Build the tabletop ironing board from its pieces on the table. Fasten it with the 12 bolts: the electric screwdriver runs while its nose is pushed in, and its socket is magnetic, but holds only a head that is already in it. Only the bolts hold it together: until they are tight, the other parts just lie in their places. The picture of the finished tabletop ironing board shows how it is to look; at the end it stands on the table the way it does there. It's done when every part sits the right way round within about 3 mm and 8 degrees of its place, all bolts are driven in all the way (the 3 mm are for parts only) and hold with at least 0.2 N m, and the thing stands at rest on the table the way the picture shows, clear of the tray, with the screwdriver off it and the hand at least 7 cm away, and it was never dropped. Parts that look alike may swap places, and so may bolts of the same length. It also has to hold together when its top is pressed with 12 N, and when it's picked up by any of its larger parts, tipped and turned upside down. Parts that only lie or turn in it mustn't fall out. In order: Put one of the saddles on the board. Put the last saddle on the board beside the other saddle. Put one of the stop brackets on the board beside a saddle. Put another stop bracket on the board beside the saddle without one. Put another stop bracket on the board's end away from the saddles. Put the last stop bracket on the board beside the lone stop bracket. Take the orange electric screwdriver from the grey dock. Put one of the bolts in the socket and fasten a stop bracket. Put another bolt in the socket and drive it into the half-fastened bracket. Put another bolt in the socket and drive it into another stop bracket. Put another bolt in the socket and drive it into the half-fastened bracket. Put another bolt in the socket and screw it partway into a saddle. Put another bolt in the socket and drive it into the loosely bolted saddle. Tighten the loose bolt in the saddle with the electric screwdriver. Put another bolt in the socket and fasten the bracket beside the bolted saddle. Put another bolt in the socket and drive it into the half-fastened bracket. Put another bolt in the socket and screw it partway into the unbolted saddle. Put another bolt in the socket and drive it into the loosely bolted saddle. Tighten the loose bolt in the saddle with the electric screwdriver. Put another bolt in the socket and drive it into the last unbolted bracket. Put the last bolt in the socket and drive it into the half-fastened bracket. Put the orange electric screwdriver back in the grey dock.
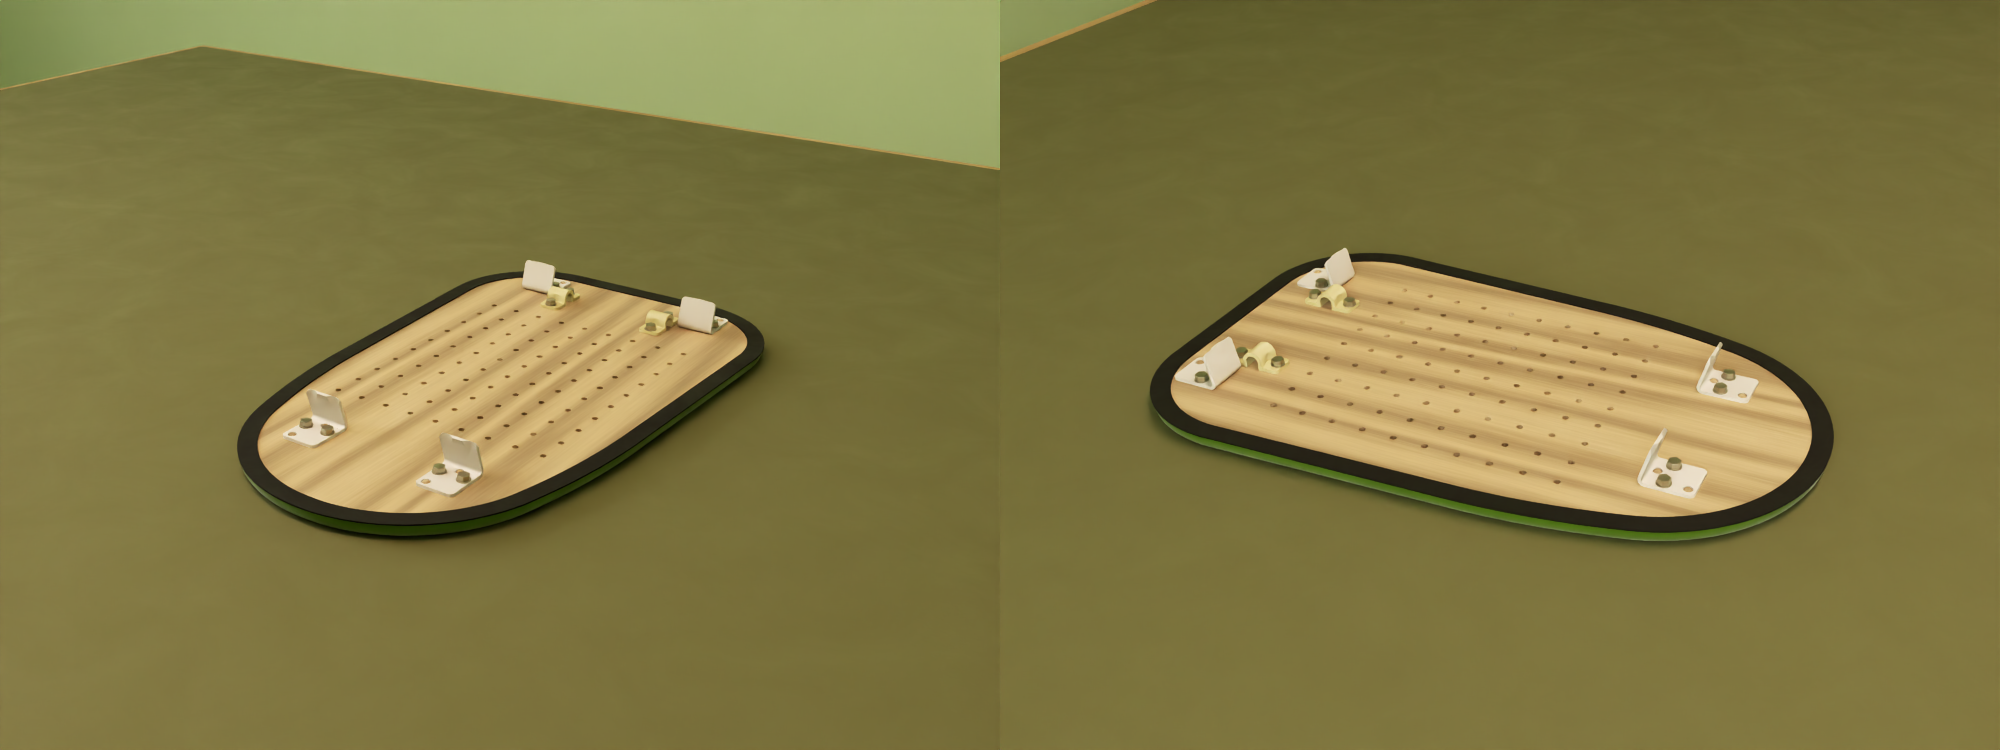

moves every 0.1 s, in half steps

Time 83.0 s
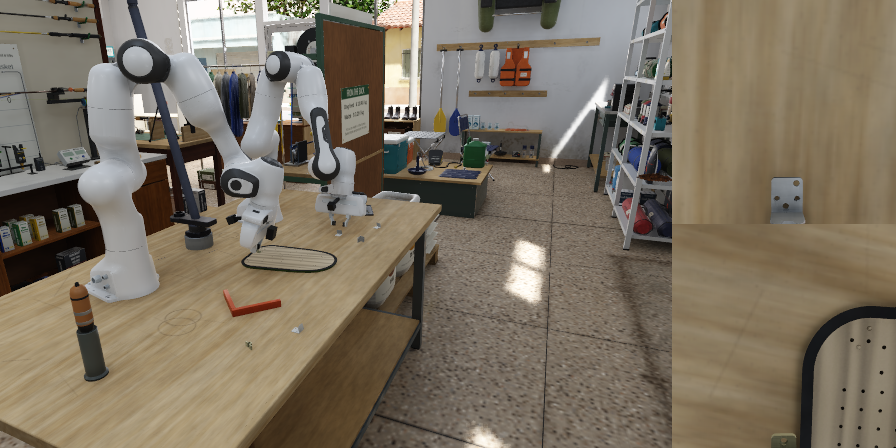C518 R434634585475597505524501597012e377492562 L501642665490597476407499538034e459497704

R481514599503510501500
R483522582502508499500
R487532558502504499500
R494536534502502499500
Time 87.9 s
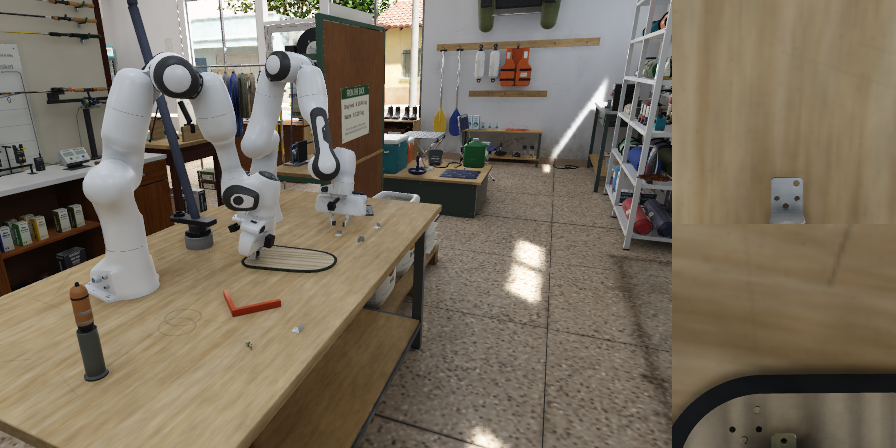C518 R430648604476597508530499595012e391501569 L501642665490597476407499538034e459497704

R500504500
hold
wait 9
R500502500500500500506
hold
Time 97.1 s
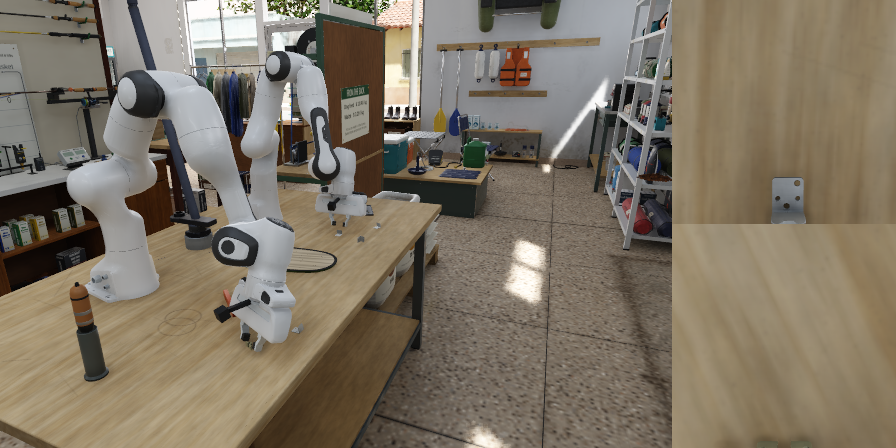C518 R448650476474594478436500577041e400512528 L501642665490597476407499538034e459497704

R500498500500500500497
R500498500500500500509
R500500500
hold
hold
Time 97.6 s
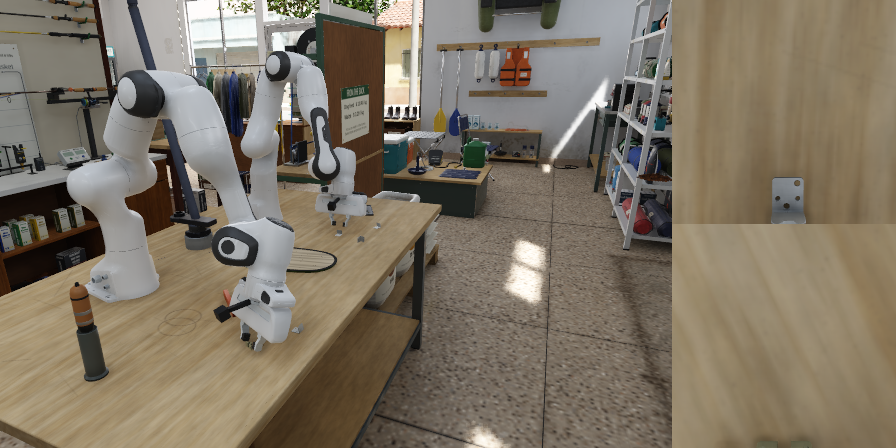C518 R448650476474594478436500577040e400512528 L501642665490597476407499538034e459497704

R500500500500500500497
R500500500500500500496
hold
R500500500500500500497
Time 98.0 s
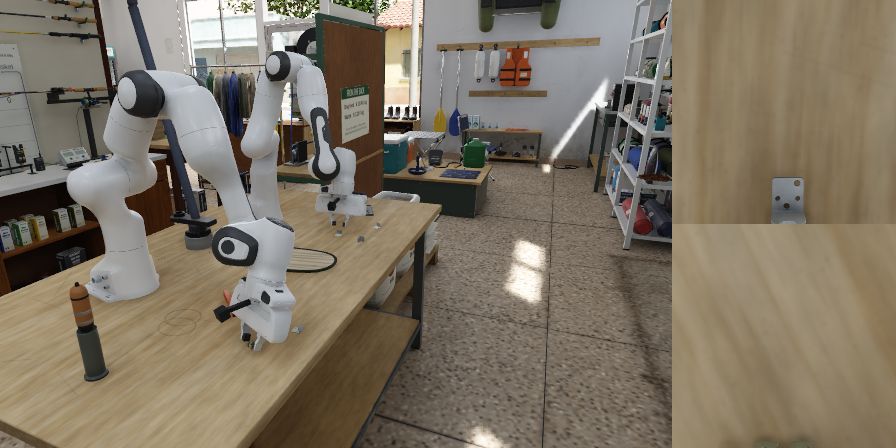C518 R448650476474594478436500577033e400512528 L501642665490597476407499538034e459497704

hold
R500500500500500500497
hold
R500500500500500500497
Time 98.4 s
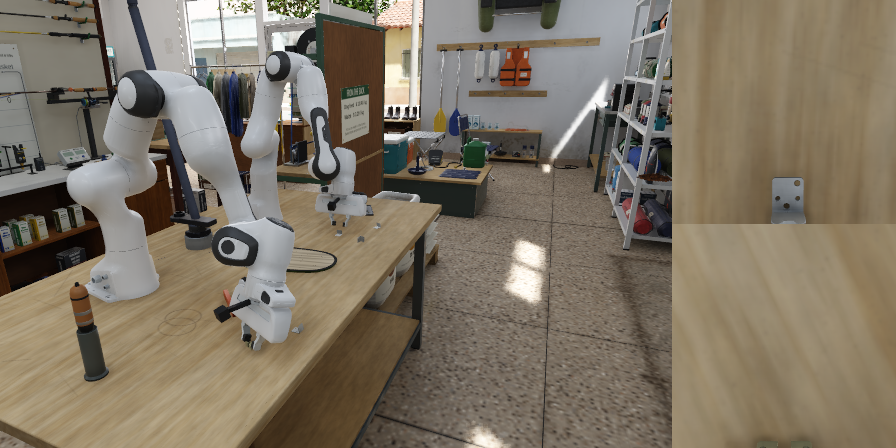C518 R448650476474594478436500577027e400512528 L501642665490597476407499538034e459497704

hold
R500500500500500500497
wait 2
R500500500500500500496
R500500500500500500509
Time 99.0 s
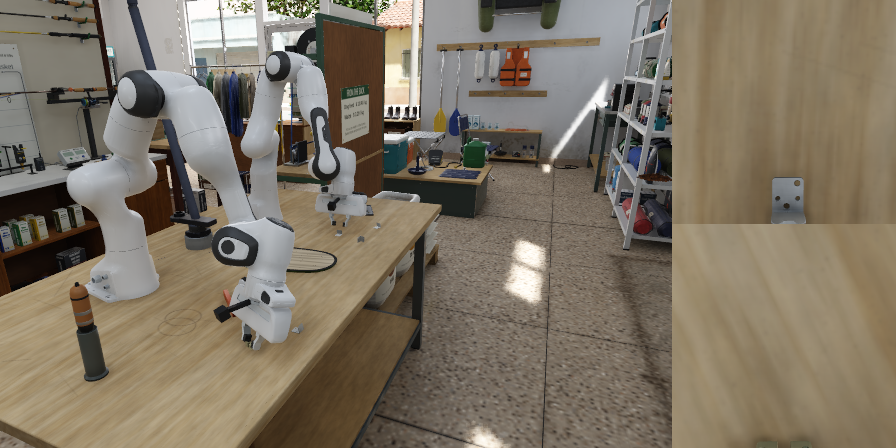C518 R448650476474594478436500577027e400512528 L501642665490597476407499538034e459497704

hold
hold
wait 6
R500498500502500496500
R500496500509500488500
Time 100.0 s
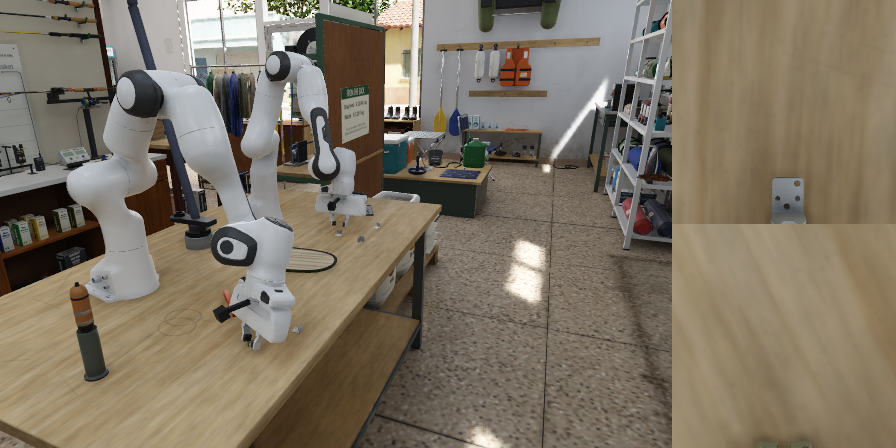C518 R448650477476595480436500576027e399512528 L501642665490597476407499538034e459497704

R500492500518500480500
R500494500523500475500
R500496500523500473500
R500498500523500473500
